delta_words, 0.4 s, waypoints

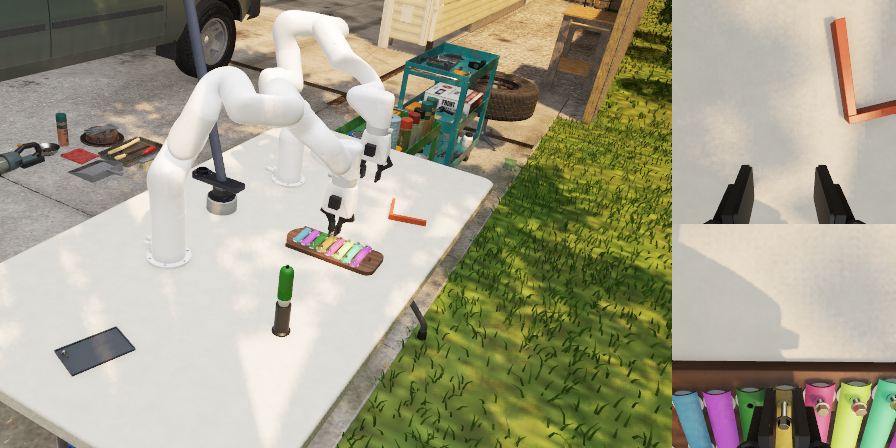R 115 953 1657, -5 100 -6, 90 2 -43, 11. L 225 860 1884, 0 100 0, 91 0 -42, 45. Camera 1010, 6 49 87, 99 -12 0

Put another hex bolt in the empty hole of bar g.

R right 1 down 2 away 1 tipnear 1 tipleft 1 close 3 L away 1 tipaway 0
